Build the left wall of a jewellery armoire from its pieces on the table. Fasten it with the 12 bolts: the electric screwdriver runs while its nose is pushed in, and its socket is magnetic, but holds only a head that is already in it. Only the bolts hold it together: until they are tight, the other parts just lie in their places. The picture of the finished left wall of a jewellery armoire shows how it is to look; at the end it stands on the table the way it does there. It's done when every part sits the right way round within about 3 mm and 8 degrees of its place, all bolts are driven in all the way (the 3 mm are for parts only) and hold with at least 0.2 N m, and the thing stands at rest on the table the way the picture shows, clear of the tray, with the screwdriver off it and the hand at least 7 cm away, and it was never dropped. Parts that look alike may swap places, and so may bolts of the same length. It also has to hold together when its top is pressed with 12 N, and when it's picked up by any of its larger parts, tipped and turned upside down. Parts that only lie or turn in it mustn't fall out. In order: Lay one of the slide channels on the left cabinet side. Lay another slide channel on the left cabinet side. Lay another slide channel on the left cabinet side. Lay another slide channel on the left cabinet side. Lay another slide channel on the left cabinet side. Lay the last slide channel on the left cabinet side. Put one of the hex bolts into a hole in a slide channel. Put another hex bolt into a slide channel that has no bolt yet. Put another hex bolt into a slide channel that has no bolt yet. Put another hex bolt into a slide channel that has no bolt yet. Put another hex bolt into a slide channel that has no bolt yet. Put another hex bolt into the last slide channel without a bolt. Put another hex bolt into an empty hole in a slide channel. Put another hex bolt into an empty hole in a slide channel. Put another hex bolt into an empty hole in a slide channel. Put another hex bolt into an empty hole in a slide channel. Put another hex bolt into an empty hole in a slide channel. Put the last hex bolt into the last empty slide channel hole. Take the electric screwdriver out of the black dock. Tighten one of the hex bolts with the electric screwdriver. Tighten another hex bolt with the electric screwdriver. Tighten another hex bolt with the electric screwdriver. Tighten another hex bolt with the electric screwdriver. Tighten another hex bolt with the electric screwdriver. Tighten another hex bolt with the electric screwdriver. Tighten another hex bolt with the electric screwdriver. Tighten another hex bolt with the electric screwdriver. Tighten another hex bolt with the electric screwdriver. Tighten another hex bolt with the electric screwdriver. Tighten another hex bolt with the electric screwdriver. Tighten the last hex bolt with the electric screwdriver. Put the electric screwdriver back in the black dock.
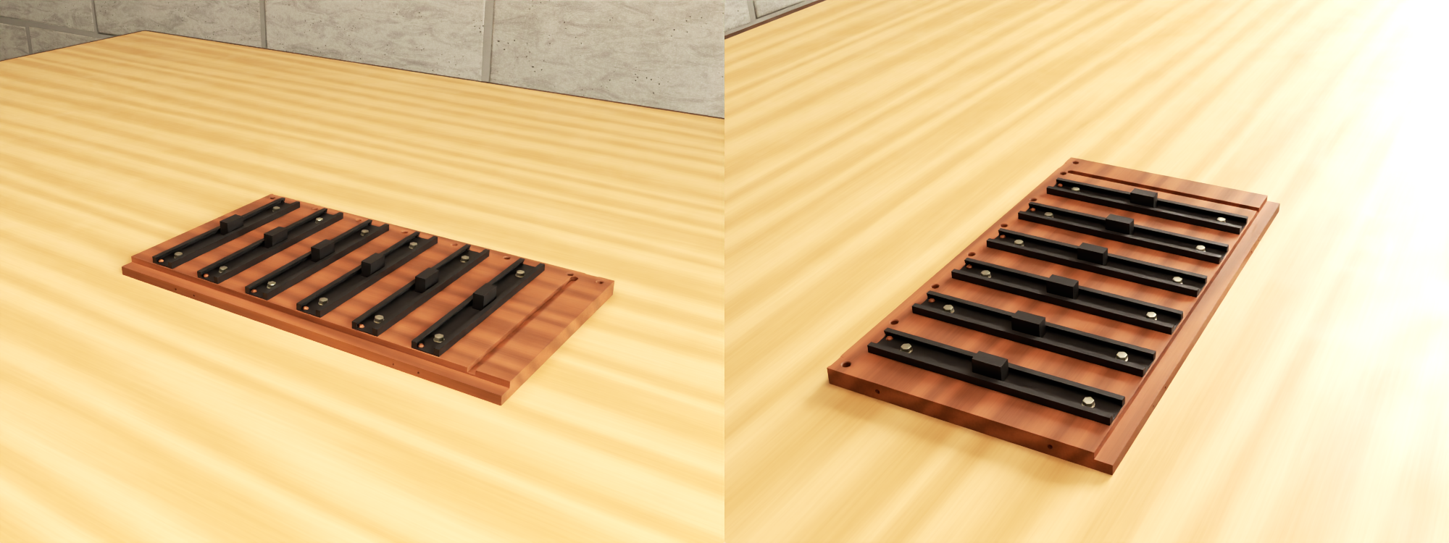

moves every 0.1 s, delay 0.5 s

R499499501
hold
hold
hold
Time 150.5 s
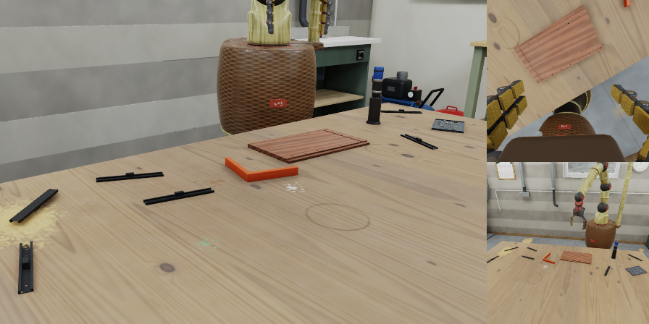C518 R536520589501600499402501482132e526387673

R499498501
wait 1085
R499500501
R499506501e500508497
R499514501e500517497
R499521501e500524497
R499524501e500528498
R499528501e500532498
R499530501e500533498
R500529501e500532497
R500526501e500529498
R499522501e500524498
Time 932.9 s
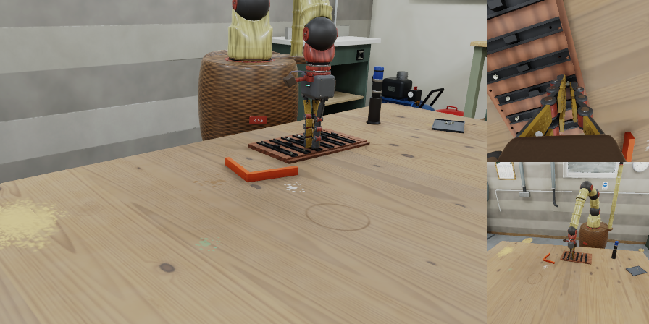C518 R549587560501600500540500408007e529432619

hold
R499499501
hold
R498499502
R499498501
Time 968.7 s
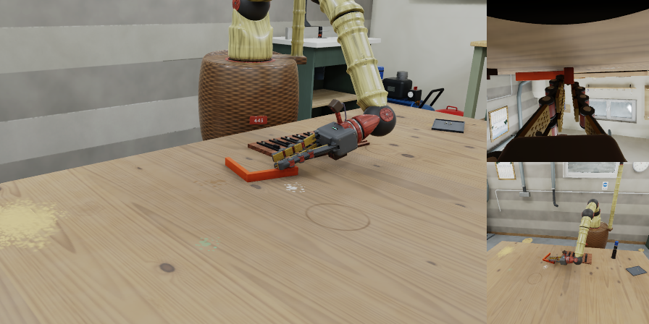C518 R525587516413529461541501409011e554486603

hold
hold
hold
hold
hold
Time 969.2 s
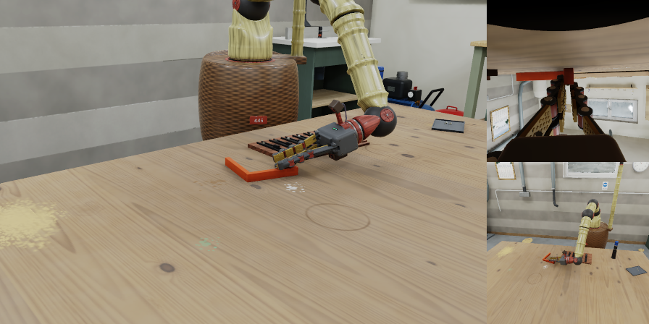C518 R525587516412529461541501409007e554487603

R499496502
R499494502
R498490502
R498486503
R499482504500500499500
R501481507501500497500
R505483512503500493500
R509488519505500488500
R513494525507500483500
R517498530509501480500
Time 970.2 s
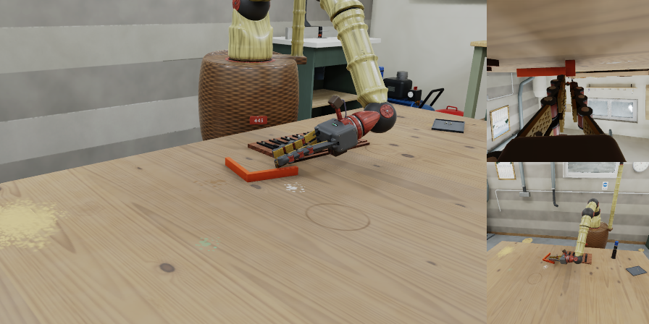C518 R525583517413529461541501409007e553481604

R519500532510501478500
R520501532511501478500
R520502533511501477500
R521502533511501477500
R520500533511501477500
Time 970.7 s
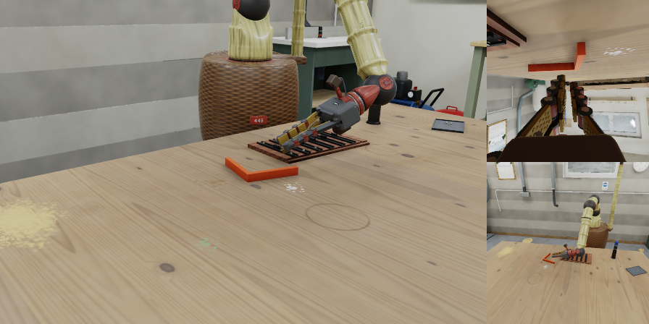C518 R530578526421549464542500409007e552461612

R520499533511501477500
R521499533510500476500
R521500533510500476500
R520501533511501477500
R519502531511501478500
